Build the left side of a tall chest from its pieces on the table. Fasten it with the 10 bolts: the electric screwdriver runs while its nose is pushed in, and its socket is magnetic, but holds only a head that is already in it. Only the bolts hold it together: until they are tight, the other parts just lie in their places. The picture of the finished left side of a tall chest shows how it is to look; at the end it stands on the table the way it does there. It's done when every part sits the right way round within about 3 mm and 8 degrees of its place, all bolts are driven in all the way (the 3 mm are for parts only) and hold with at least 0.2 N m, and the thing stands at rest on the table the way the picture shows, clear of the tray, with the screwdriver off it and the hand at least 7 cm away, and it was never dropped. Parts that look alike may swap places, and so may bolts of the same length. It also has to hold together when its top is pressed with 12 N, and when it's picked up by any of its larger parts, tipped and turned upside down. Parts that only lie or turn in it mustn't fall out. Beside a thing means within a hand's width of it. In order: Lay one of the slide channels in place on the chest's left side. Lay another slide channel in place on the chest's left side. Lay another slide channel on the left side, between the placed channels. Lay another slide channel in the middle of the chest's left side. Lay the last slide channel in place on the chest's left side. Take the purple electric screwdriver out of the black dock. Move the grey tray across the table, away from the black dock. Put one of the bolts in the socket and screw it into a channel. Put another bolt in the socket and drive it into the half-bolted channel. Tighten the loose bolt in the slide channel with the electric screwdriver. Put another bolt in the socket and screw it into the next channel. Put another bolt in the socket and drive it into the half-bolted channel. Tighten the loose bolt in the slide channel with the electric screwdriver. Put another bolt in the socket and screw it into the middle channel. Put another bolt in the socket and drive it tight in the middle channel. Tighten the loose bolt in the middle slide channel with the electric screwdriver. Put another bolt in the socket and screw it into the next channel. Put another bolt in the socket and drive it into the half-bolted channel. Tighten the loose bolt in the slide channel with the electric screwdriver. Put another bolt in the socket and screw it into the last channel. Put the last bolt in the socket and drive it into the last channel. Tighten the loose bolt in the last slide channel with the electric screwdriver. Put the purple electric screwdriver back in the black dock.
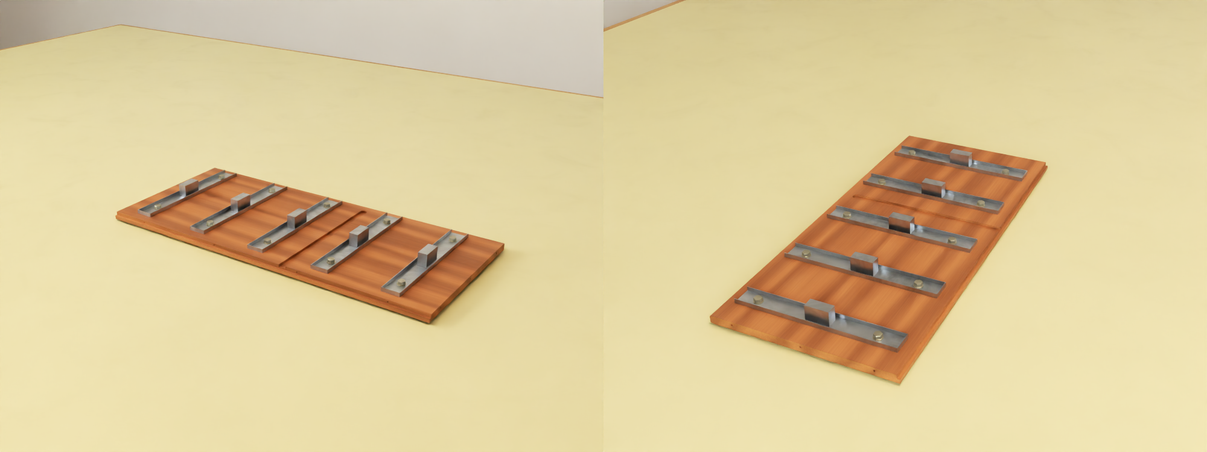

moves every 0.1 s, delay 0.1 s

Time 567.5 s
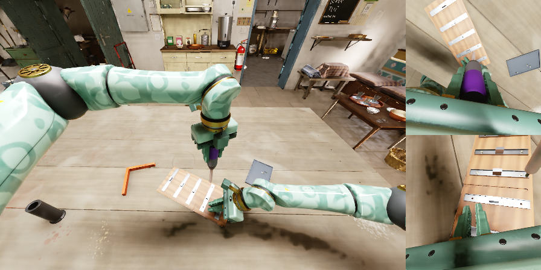C543 R505643298430571507510501599010e609578275 L507589315500600499590500543033e434530305

L506531509
L503522506
L501513502
L500505500
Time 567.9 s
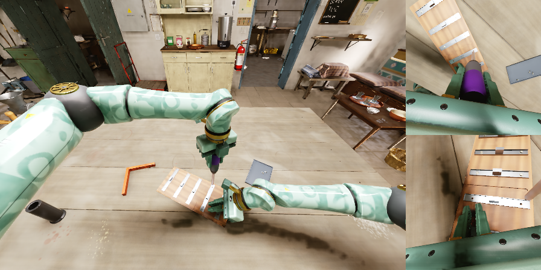C543 R505643298430571507510501599010e609578275 L509601318501600499590500543033e437538306

hold
L500499500
hold
hold
hold
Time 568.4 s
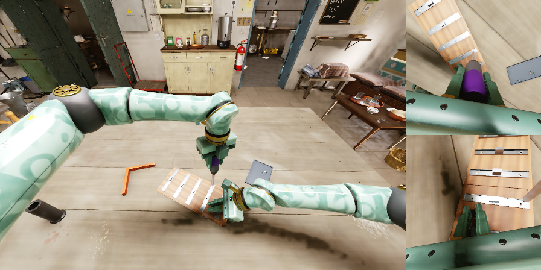C543 R505643298430571507510501599010e609578275 L509602318501600499590500543033e437539306

hold
hold
hold
hold
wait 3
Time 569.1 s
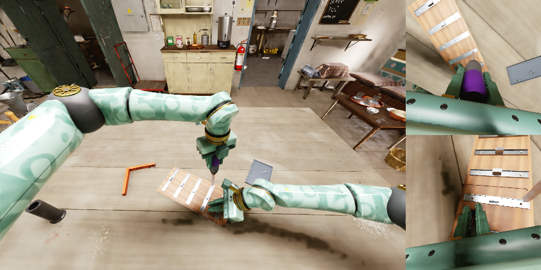C543 R505643298430571507510501599010e609578275 L509602318501600499590500543033e437539306

hold
hold
hold
hold
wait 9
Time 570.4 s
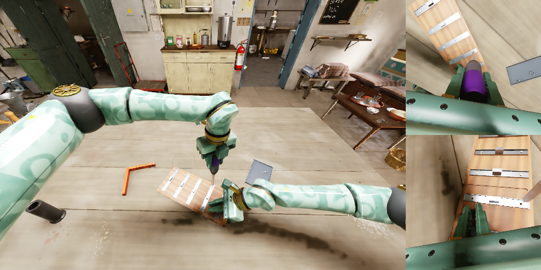C543 R505643298430571507510501599010e609578275 L509602318501600499590500543033e437539306

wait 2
L500500500
L500503499
L500505499
L500505500
